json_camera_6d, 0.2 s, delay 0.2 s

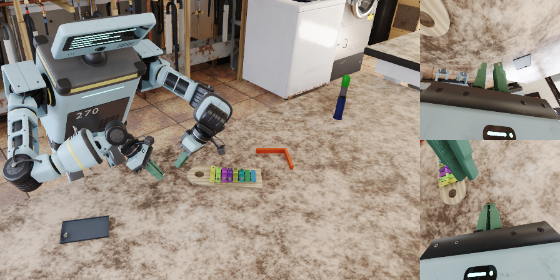R -171 119 1322, 61 68 40, -10 57 -82, 4. L -102 76 1313, -55 70 45, -41 25 -88, 16. Base. Camera 915, 3 -85 -53
{"right": {"position": [-0.171, 0.119, 1.322], "rotation": [0.784, -0.461, -0.415, -0.100, 0.567, -0.818], "gripper": 0.004}, "left": {"position": [-0.102, 0.076, 1.313], "rotation": [0.728, 0.668, -0.154, -0.412, 0.246, -0.877], "gripper": 0.016}, "base": [0.000, 0.000, 0.000]}

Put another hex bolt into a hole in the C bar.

{"right": {"position": [-0.156, 0.110, 1.329], "rotation": [0.761, -0.539, -0.361, -0.028, 0.529, -0.848], "gripper": 0.000}, "left": {"position": [-0.121, 0.086, 1.312], "rotation": [0.697, 0.698, -0.165, -0.420, 0.211, -0.883], "gripper": 0.016}, "base": [0.000, 0.000, 0.000]}
